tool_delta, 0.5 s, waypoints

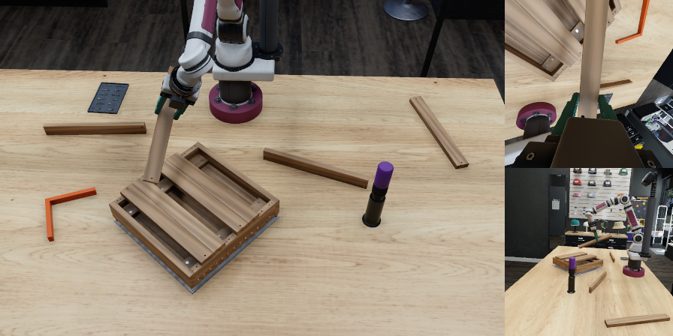R -219 839 947, -40 86 33, -91 -41 -2, 37. Camera 1080, -1 74 67, 100 1 0

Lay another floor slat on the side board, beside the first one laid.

R525438508531528447490
